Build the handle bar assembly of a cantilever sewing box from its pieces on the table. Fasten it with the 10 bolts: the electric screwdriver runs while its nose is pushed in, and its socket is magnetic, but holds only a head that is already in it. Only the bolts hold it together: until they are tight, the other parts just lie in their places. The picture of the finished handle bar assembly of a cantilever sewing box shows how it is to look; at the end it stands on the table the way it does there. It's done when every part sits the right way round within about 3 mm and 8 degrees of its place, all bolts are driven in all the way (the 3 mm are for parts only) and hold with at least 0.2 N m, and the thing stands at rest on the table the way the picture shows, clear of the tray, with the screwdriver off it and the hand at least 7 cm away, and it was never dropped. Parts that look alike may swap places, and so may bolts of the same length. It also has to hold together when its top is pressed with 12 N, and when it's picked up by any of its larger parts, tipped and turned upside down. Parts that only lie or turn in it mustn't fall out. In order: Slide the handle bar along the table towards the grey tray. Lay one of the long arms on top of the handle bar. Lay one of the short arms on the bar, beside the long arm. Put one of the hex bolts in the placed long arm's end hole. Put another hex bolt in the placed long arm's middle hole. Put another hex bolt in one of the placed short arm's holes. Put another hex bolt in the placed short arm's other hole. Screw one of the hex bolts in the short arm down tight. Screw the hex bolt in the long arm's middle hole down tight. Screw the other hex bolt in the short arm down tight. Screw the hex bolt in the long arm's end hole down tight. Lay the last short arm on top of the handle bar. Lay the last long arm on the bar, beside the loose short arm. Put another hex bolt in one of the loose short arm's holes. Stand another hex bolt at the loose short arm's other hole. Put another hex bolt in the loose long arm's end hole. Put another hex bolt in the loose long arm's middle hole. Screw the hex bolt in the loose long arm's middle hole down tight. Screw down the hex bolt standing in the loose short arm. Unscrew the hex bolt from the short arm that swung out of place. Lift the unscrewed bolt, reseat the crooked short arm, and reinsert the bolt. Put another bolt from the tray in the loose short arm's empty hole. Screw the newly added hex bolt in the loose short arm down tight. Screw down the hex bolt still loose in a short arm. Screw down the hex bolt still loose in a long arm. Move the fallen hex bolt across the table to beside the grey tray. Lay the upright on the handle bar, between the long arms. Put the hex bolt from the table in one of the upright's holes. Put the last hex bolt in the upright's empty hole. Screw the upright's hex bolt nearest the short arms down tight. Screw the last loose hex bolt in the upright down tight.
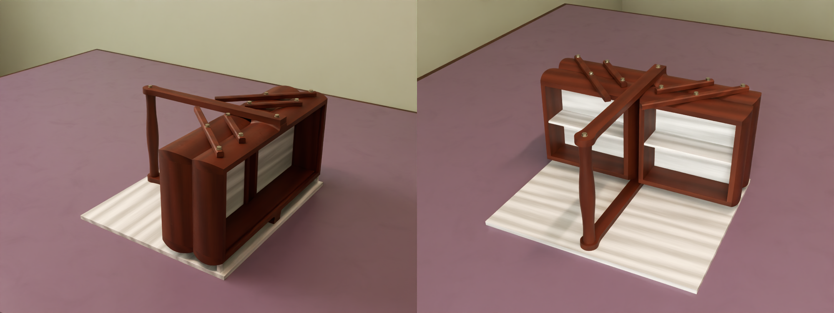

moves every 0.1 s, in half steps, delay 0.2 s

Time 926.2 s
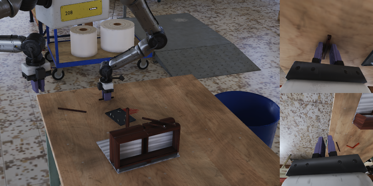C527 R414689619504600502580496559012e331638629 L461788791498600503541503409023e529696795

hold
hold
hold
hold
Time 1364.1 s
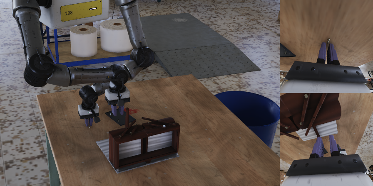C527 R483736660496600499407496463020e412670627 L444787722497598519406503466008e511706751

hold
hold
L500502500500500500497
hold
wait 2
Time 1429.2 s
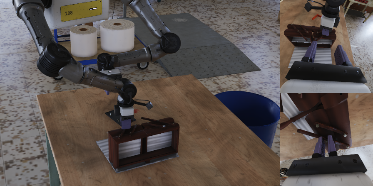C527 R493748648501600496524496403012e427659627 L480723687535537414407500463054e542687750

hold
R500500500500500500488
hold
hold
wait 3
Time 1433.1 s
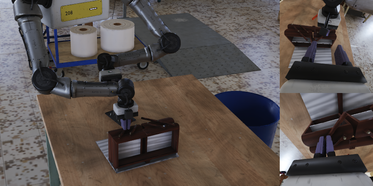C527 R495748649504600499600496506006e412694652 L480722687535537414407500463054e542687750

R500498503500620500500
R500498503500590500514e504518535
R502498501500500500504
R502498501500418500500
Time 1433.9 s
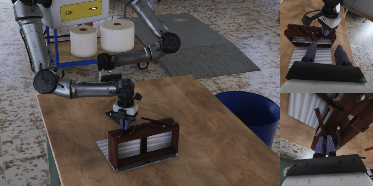C527 R495748649505600499599495486010e412695653 L480722687535537414407500463054e542687750

R500500497502382501500
R500500500500382500500
R500500500500382500500
R498500499500382500500
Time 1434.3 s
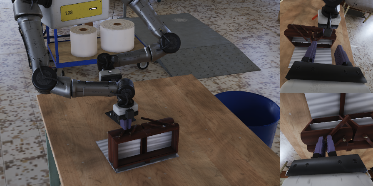C527 R496748651504600503573496568010e413688644 L480723687535537414407500463054e542687750

R500500500500382500500e511464467
R500500500500380500500
R501498498500382500500
R500500500502382501500
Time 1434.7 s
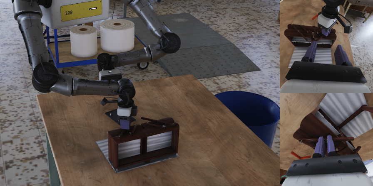C527 R494748652500600504481496598010e415681637 L480723687535537414407500463054e542687750

R499500502502382501500
R500500500500382500500
R500498500500382500500e516466479
R500498500500382500500
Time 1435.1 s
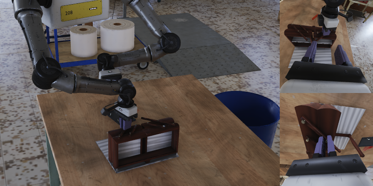C527 R493748652497600502412496548010e418675633 L480723687535537414407500463054e542687750

R501500498500382500500
R501500498500382500500
R500500500500382500500
R500498500500382500500
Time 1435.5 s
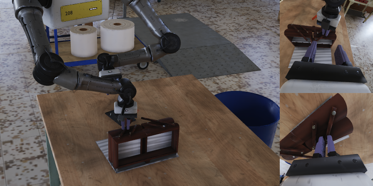C527 R492748651496600499404496472010e421668630 L480722687535537414407500463054e542687750

R500500500500380500500e519468490
R500498500500380500490
R500498500500382500500
R500500500502396501500
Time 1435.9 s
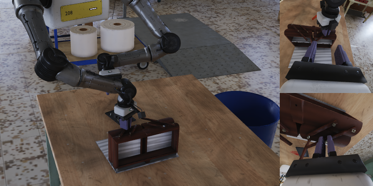C527 R492748649498600496462496408010e425662628 L480722687535537414407500463054e542687750

R500502500502440501500
R500500500500482500500
R500500500
hold
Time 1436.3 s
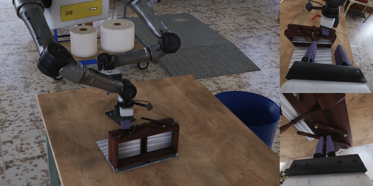C527 R493748648500600496521496402006e427659627 L480723687535537414407500463054e542687750

hold
hold
hold
hold
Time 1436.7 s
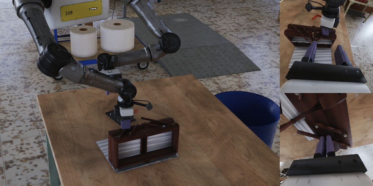C527 R493748648501600496520496402006e427659627 L480723687535537414407500463054e542687750

hold
hold
R500500500500508500500
R500500500500550500500
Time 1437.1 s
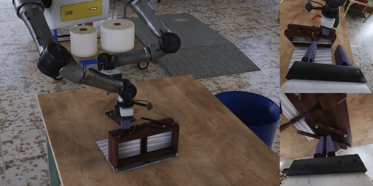C527 R493748648501600496520496402006e427659627 L480723687535537414407500463054e542687750

R500500500500594500500
R500500500500614500500e486520504
R500500500500618500500
R500500500500618500500
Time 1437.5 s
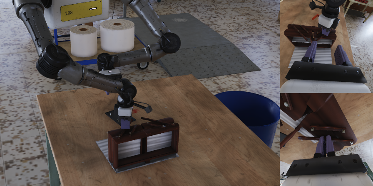C527 R492748649498600497463496407006e424663628 L480723687535537414407500463054e542687750

R500500500500620500500
R500500500500620500500
R500500500500620500500
R500500500500618500500e487524512
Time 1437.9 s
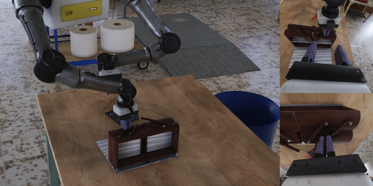C527 R492748650496600500404496471006e421669630 L480722687535537414407500463054e542687750

R502500501500618500500
R502500501500620500500
R502500501500620500500
R502500501500618500500
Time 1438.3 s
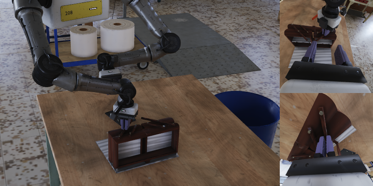C527 R493748652497600503412496547006e418675633 L480723687535537414407500463054e542687750

R502500501500618500500e488528519
R502500501500620500500
R502500501500620500500
R502500501498620499500
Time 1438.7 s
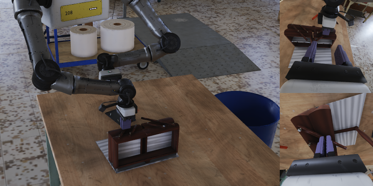C527 R494748652499600504482496598006e415682638 L480723687535537414407500463054e542688750

R502500501500618497500
R500500500501618498500e489530530
R500500500500618500500
R500500500500620500500
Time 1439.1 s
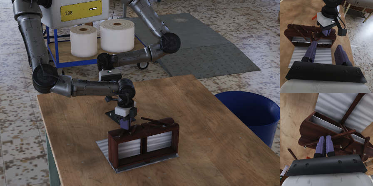C527 R495748651504600503573495568006e413689645 L480722687535537414407500463054e542687750

R500500500500620500500
R500500500500618500500e498528541
R500500500500618500500
R500500500500620500500
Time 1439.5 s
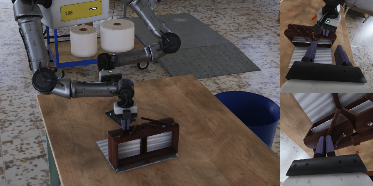C527 R495748649504600499599496485006e412696654 L480723687535537414407500463054e542687750

R500500500500602500514e504522541
R500498500499520502504
R500498500498430499500
R498500499500388500500
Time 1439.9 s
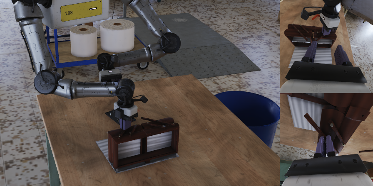C527 R494748648503600497573496432008e412699661 L480723688535537414407500463054e542688750

R498502499500380500500e498468448
R500500500500380500500
R500500500500380500500
R500500500502382501500
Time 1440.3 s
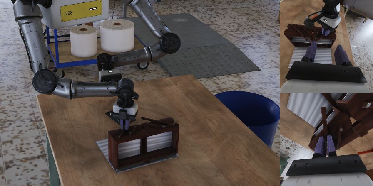C527 R495748649505600500599496513010e412693650 L480722687535537414407500463054e542687750

R500500500502382501500
R501500498500382500500e509464460
R500500500500382500500
R500498500500380500500
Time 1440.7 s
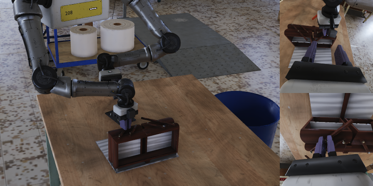C527 R495748651503600503562496579010e413686642 L480723687535537414407500463054e542687750

R500500500502380501500
R500500500502380501500
R501500498500382500500
R502498501500382500500e516464476
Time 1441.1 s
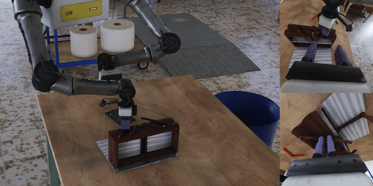C527 R494748652499600504466496594010e416680636 L480722687535537414407500463054e542688750

R502498501500380500500
R501498498500380500500
R500500500502382501500
R500500500502380501500
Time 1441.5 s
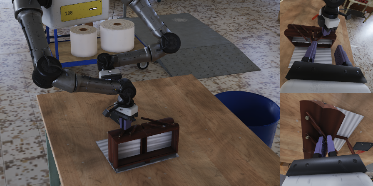C527 R492748652497600501405497532010e419672632 L480722687535537414407500463054e542687750

R500500500500380500500
R498498499500382500500e515468486
R498498499500382500500
R500500500500382500500
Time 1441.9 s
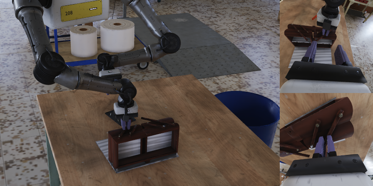C527 R492748650496600498416496446010e422666629 L480723687535537414407500463054e542687750

R500500503500380500490
R502500501500380500500
R500500500500390500500e518474495
R500500500502432501500
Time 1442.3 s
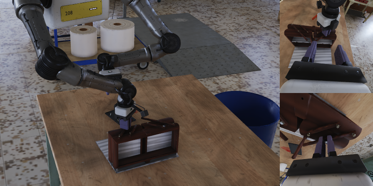C527 R492748649499600496479496402010e426661627 L480723687535537414407500463054e542687750

R500500500502474501500
hold
hold
hold
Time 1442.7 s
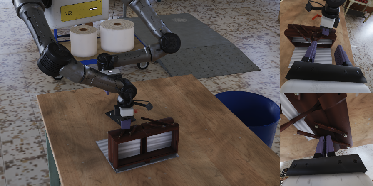C527 R493748648500600496521496402006e427659627 L480723687535537414407500463054e542687750

hold
hold
hold
hold
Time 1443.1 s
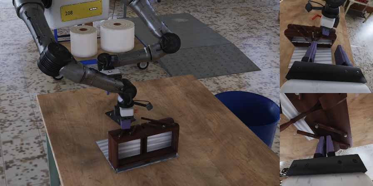C527 R493748648500600496521496402006e427659627 L480722687535537414407500463054e542687750

hold
hold
R500500500500518500500
R499500502500564500500
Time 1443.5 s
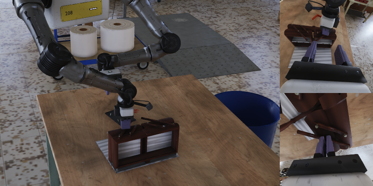C527 R493748648500600496521496402006e427659627 L480722687535537414407500463054e542687750

R500500503500602500500
R500500503500614500500
R502500501500616500500
R502500501500618500500e486522507
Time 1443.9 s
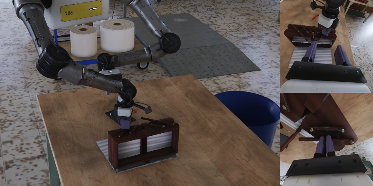C527 R492748649498600496468496405006e424663628 L480722687535537414407500463054e542687750

R500500500500618500500
R500500500500616500500
R500500500500616500500
R502500501500618500500
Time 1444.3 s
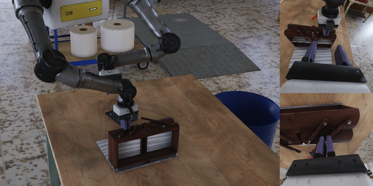C527 R492748651496600500403496475006e421668630 L480722687535537414407500463054e542688750

R502500501500618500500
R502500501498616499500e487524515
R500500500498618499500
R500500500500618500500
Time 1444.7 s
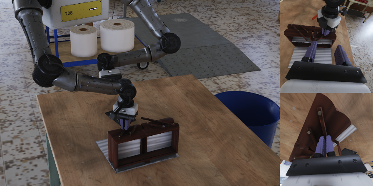C527 R493748652497600503419496559006e418675633 L480722687535537414407500463054e542687750

R502500501501618498500
R502500501500616500500
R502500501500616500500e490528523
R502500501500616500500
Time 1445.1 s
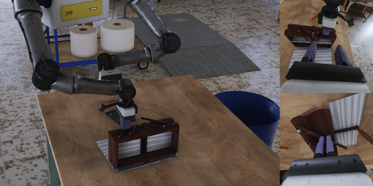C527 R494748652500600504484496599006e415682638 L480723687535537414407500463054e542687750

R500500500500616500500
R502500501498618499500
R502500501498618499500
R500500500501616498500e494528534
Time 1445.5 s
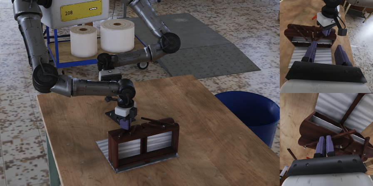C527 R495748651503600503565496576006e413689645 L480723687535537414407500463054e542687750

R500500500501616498500
R500500500500618500500
R500500500499618502500e500528543
R500500500499616502500
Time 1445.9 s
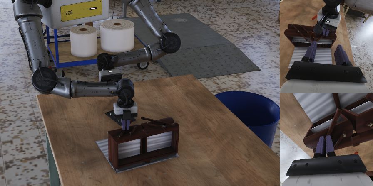C527 R495748649504600500599496486006e412695653 L480723687535537414407500463054e542687750

R500500500500616500500
R500500500498616499500
R500500500498580499514e505514534
R500500500500490500504
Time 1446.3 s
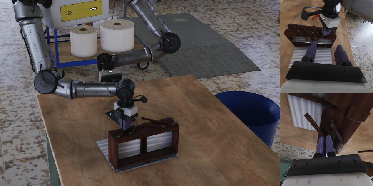C527 R494748648502600497562496421006e413701664 L480722687535537414407500463054e542687750

R500500500500414500500
R500500500500386500500
R500500500500382500500e496472444
R501500498500382500500
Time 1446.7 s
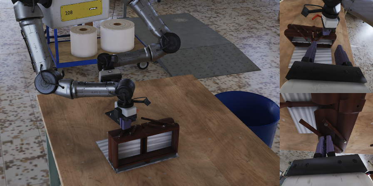C527 R494748649504600497582496442010e412698659 L480723687535537414407500463054e542687750

R500498497500382500500
R500500500500382500500
R500500500500382500500e506466457
R500500500502382501500
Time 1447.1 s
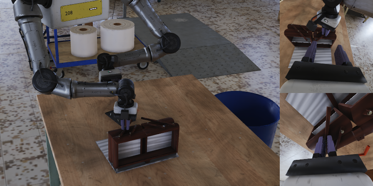C527 R495748650505600500596496527010e412692649 L480722687535537414407500463054e542687750

R500498497502382501500
R500500500500382500500
R502500501500384500500
R500500500500384500500e512464468
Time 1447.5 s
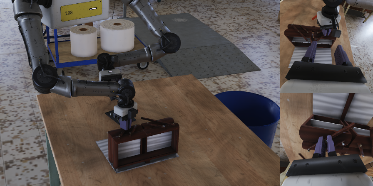C527 R495748651503600503550496587010e414685641 L480723687535537414407500463054e542687750

R500498500500382500500
R498498499502382501500
R499500502502382501500
R500500500500382500500
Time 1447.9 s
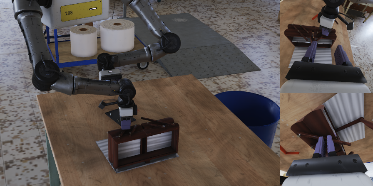C527 R494748652499600504464496593010e416678635 L480722687535537414407500463054e542687750

R500498500500384500500
R500498500500384500500
R500500500500382500500e517466483
R500500500500382500500
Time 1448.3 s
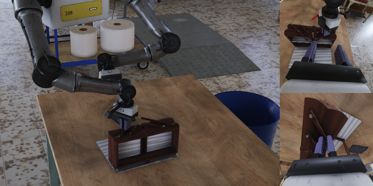C527 R492748651496600501402496521010e419672631 L480722687535537414407500463054e542687750

R501500498500382500500
R500500500502382501500
R500500500500382500500
R500498500500384500500
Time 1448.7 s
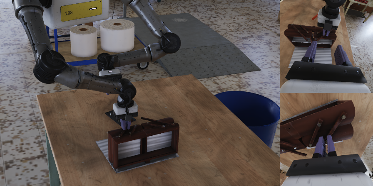C527 R492748650497600498422496437010e423665629 L480723687535537414407500463054e542687750

R500500500500384500490e518472492
R500500500500382500500
R500498500500400500500
R500498500502446501500
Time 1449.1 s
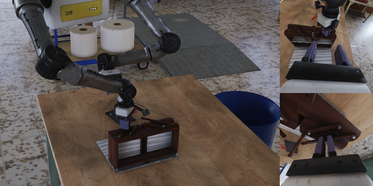C527 R493748648500600496499496400007e426660627 L480723687535537414407500463054e542688750

hold
hold
hold
hold
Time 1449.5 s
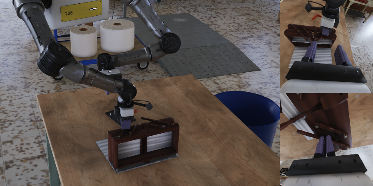C527 R493748648500600496523496403006e427659627 L480722687535537414407500463054e542688750

hold
hold
hold
hold
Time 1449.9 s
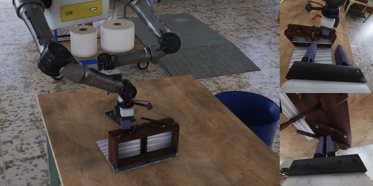C527 R493748648500600496522496403006e427659627 L480722687535537414407500463054e542688750

hold
R500498500500508500500
R500500500500548500500
R500500500500592500500
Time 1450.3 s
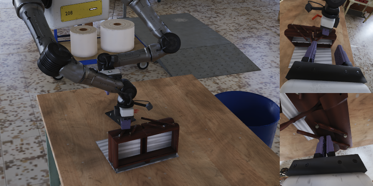C527 R493748648500600496522496402006e427659627 L480722687535537414407500463054e542688750

R500500500500614500500
R500500500500618500500e486520507
R500500500500618500500
R500500500500618500500
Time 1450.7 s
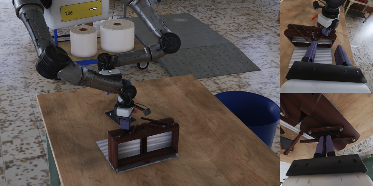C527 R492748649498600497455497411006e424663628 L480723687535537414407500463054e542687750

R499500502500618500500
R499500502500618500500
R499500502500618500500e488524511
R499500502500618500500
